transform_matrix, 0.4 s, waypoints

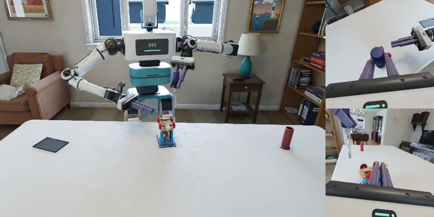R 485 -84 170, 65 74 -15, 75 -66 -3, 6. L 451 54 283, 52 -48 -71, -67 -74 0, 30. Base. Camera 1511 -280 642, -89 22 -40, 24 97 0
right matrix: 0.125 0.748 0.652 0.485 0.090 -0.663 0.743 -0.084 0.988 -0.034 -0.150 0.170; gripper: 0.006
left matrix: 0.527 -0.672 0.520 0.451 -0.475 -0.740 -0.475 0.054 0.705 0.003 -0.710 0.283; gripper: 0.030
base: 0.000 0.000 0.000

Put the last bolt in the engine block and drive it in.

right matrix: 0.124 0.748 0.652 0.484 0.090 -0.663 0.743 -0.084 0.988 -0.033 -0.150 0.171; gripper: 0.000
left matrix: 0.521 -0.676 0.521 0.449 -0.476 -0.737 -0.480 0.051 0.709 0.002 -0.706 0.284; gripper: 0.000
